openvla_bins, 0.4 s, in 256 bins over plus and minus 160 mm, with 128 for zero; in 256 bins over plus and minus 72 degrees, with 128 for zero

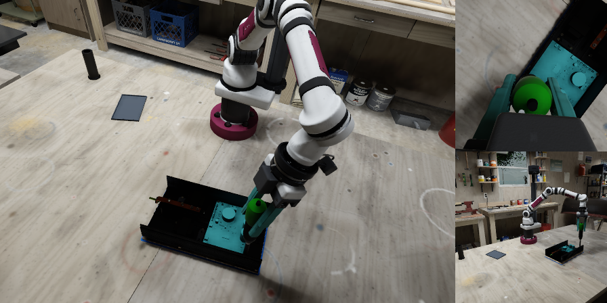R 45 129 534, -37 70 61, -26 -70 66, 37. Camera 1432, 8 -69 -72

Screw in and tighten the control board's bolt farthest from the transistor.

129 129 127 128 128 128 65
